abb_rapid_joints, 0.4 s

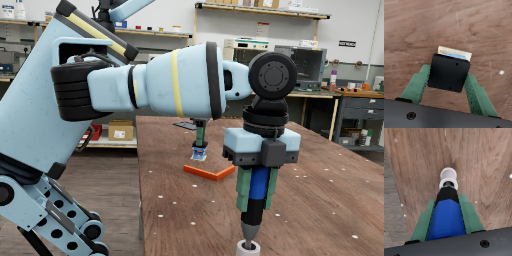R joints 122 101 -81 75 -93 100 65, 297 -745 179, 0 0 -100, 100 -1 0, 33. L joints 105 8 -80 88 -106 97 46, 491 -23 71, 0 0 -100, -52 -86 0, 53. Torso joints 360. Base. Camera 6 -1199 422, 35 91 -23, 94 -34 7
T_ROB_R: MoveAbsJ [121.6,101.2,-80.6,75.3,-93.1,100.3,64.9], vmax, fine, tool0;
T_ROB_R: g_MoveTo 32.7;
T_ROB_L: MoveAbsJ [105.1,8.0,-79.6,87.8,-105.8,97.1,46.3], vmax, fine, tool0;
T_ROB_L: g_MoveTo 52.9;
Set_torso [359.9];
Set_base [0.0,0.0,0.0];

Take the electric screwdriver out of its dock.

T_ROB_R: MoveAbsJ [123.2,97.2,-68.1,71.4,-98.8,113.3,63.4], vmax, fine, tool0;
T_ROB_R: g_MoveTo 1.0;
T_ROB_L: MoveAbsJ [105.1,8.0,-79.8,87.8,-105.9,97.2,46.4], vmax, fine, tool0;
T_ROB_L: g_MoveTo 39.9;
